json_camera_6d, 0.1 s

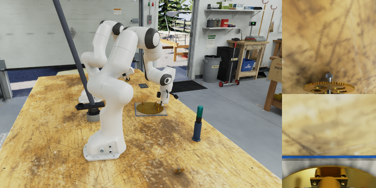R 161 68 1483, -17 92 36, 5 37 -93, 26. L -151 -165 2115, 34 90 27, 93 -27 -25, 4. Camera 654, 0 -93 -37
{"right": {"position": [0.161, 0.068, 1.483], "rotation": [0.984, 0.141, 0.109, 0.050, 0.372, -0.927], "gripper": 0.026}, "left": {"position": [-0.151, -0.165, 2.115], "rotation": [0.149, -0.336, 0.930, 0.929, -0.273, -0.248], "gripper": 0.004}}

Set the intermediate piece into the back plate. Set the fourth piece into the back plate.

{"right": {"position": [0.160, 0.071, 1.483], "rotation": [0.984, 0.141, 0.109, 0.050, 0.372, -0.927], "gripper": 0.000}, "left": {"position": [-0.151, -0.165, 2.115], "rotation": [0.150, -0.337, 0.930, 0.929, -0.273, -0.248], "gripper": 0.000}}
